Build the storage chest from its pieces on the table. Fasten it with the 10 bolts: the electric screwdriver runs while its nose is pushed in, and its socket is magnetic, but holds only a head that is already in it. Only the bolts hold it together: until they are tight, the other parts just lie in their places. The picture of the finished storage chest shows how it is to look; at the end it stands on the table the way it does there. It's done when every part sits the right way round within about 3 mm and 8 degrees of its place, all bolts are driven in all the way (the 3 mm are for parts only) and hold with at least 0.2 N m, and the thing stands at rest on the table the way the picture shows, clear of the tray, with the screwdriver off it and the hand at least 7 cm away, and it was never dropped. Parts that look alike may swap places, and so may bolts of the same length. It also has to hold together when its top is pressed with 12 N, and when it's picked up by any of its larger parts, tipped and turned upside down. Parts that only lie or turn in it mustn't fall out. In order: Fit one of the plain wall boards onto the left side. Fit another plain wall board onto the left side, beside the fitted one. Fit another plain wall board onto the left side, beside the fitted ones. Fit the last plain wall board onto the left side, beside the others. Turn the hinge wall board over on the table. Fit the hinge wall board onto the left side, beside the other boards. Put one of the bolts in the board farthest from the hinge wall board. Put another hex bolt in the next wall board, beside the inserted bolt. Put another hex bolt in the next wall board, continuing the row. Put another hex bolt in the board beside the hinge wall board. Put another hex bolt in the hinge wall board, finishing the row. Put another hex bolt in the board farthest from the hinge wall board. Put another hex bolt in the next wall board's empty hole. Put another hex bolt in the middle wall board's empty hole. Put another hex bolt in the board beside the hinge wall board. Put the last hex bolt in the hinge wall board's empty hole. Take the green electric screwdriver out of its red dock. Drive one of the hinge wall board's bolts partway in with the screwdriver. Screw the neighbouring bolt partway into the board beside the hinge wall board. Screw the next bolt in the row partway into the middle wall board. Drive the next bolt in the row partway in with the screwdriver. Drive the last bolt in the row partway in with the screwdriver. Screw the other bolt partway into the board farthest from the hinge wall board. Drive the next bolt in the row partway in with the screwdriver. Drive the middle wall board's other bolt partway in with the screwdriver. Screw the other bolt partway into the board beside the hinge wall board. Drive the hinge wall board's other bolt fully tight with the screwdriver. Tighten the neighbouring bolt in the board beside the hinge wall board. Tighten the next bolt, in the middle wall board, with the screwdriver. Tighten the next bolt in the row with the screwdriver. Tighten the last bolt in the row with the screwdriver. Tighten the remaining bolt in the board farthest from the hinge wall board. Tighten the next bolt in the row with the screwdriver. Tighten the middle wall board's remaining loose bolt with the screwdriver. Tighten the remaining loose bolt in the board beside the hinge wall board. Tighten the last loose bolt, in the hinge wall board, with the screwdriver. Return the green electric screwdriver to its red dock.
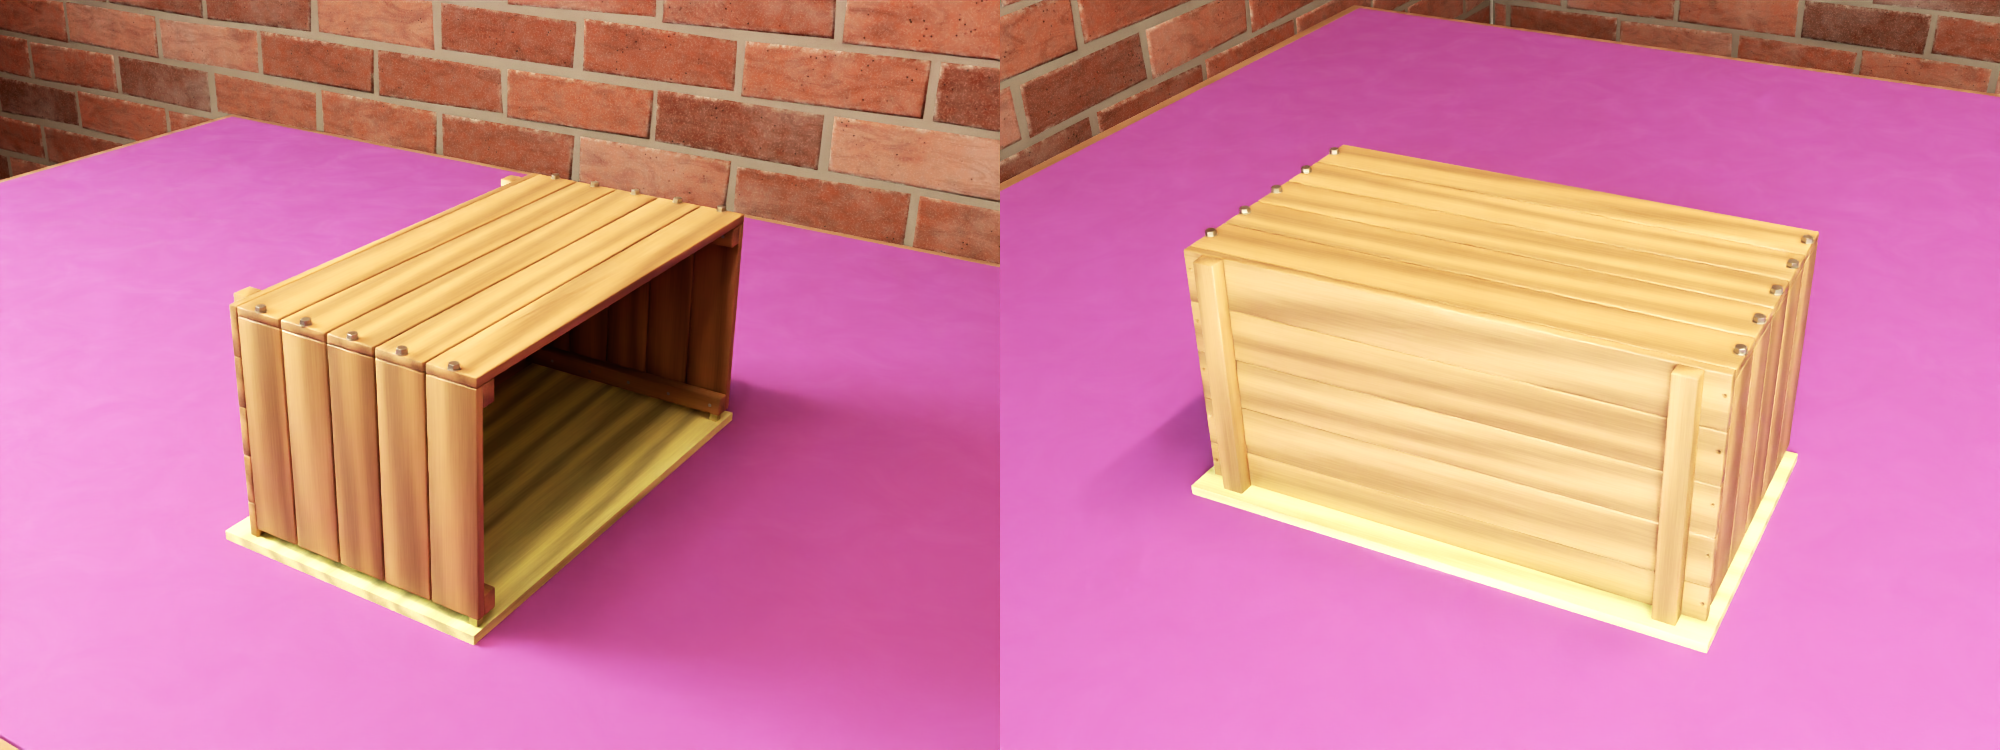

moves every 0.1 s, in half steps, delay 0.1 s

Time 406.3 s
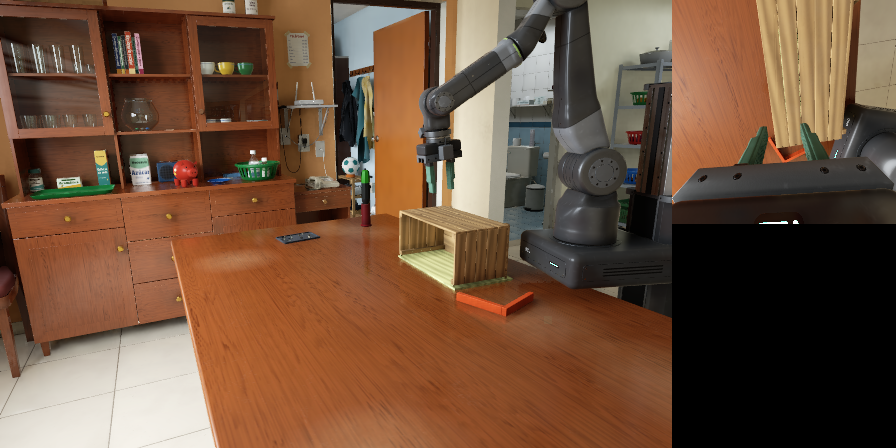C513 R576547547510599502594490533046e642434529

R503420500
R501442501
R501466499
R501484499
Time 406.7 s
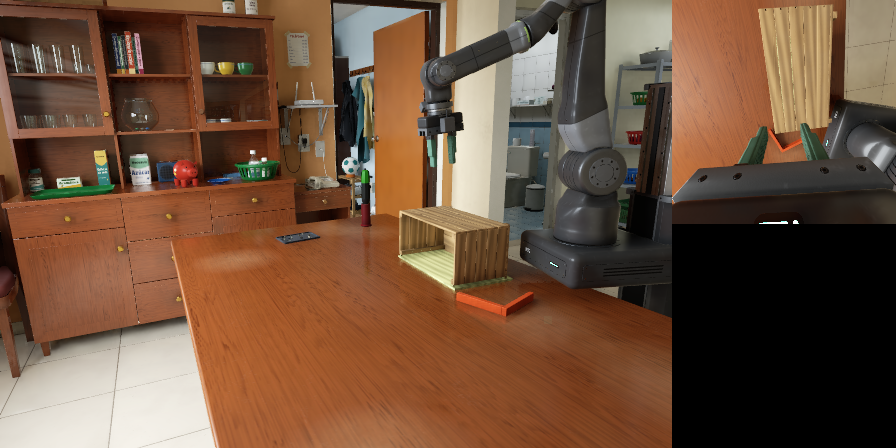C513 R576534547510599502594490533046e650432529

hold
hold
hold
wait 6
B500497500
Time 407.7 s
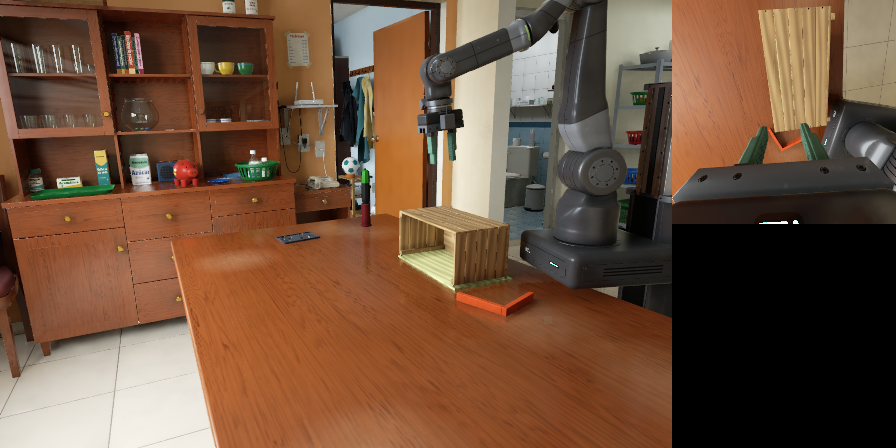C513 R576533547511599502594489533046e650432529

B500489500
B500478500
B501468500
B501458500
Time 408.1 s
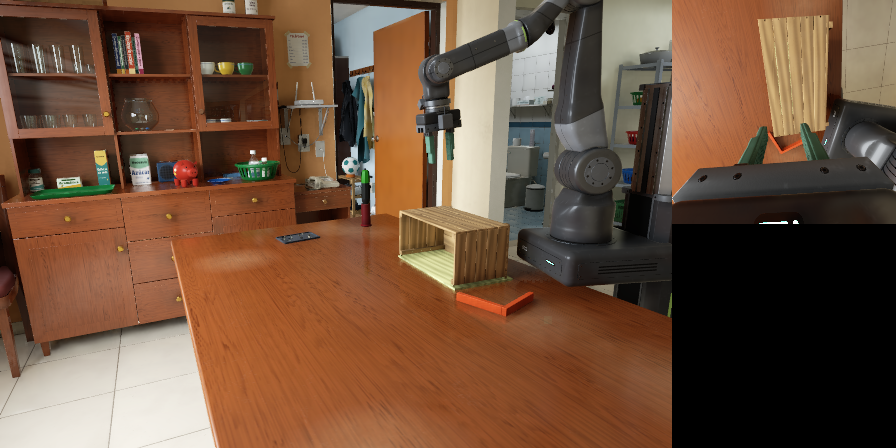C513 R575533555510599503594489533046e649432537

B501450500
B501444500
B501439500
B500436500
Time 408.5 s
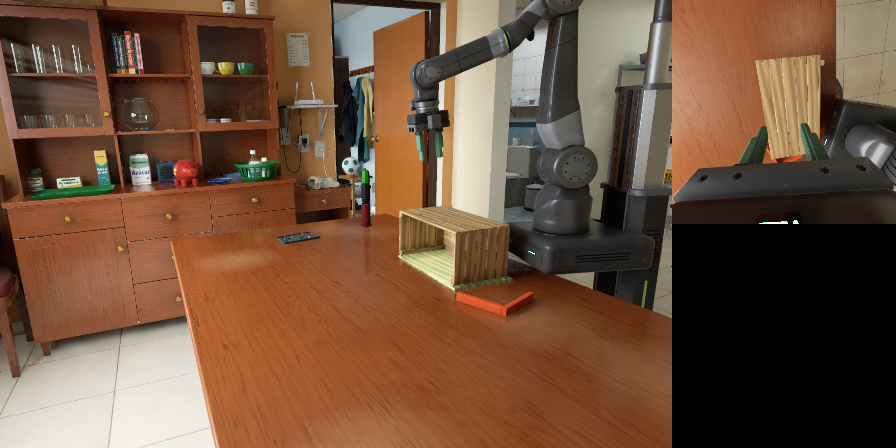C513 R572533583511599502594489533046e646432562

B500434500
B501435500
B501438500
B501442499
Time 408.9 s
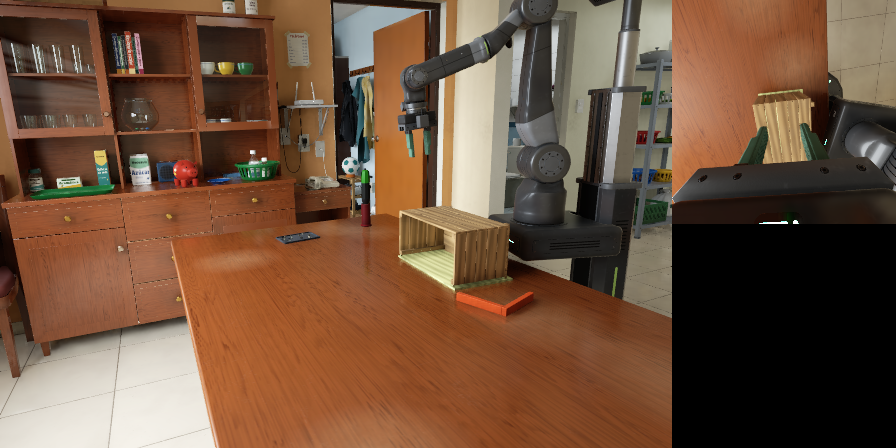C513 R570533609511599502594489533046e644432590

B501447499
B501454500
B500463500
B500474500
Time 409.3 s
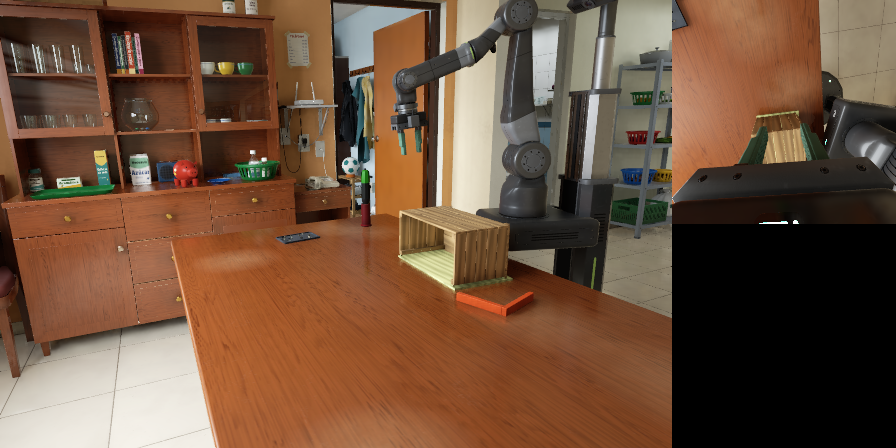C513 R568533630511599502594489533046e641432611

B500484500
B501493500
B503494500
B508486500
